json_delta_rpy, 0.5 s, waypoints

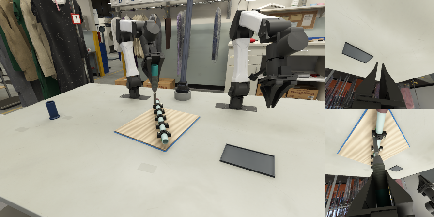R 259 -63 175, 43 43 -80, -71 70 0, 31. L 312 402 128, 40 14 -91, -32 95 0, 12. Camera 971 268 381, -84 -35 -41, -37 93 -4

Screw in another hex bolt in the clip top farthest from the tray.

{"right": {"grip": 0.27}, "left": {"position": {"x": 0.3, "y": -0.1, "z": -0.1}, "grip": 0.17}}
